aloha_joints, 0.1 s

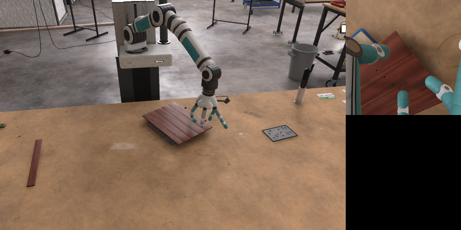R joints -29 55 68 -8 57 92, 668 303 81, 7 -9 -99, 51 -85 11, 69, tips 0 -43 145, 112 -36 130, 24 34 145, -25 34 144, -113 -37 129. Torso joints 635. Base. Camera 1743 0 864, -82 11 -56, 14 99 0
[-0.504, 0.954, 1.178, -0.141, 1.000, 1.610, 0.43, 0.000, -0.043, 0.145, 0.112, -0.036, 0.130, 0.024, 0.034, 0.145, -0.025, 0.034, 0.144, -0.113, -0.037, 0.129, 0.635, 0.000, 0.000, 0.000]

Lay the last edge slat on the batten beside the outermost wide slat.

[-0.524, 0.816, 1.384, -0.095, 0.940, 1.609, 0.43, 0.000, -0.042, 0.145, 0.113, -0.036, 0.129, 0.024, 0.034, 0.145, -0.025, 0.034, 0.144, -0.113, -0.037, 0.129, 0.635, 0.000, 0.000, 0.000]
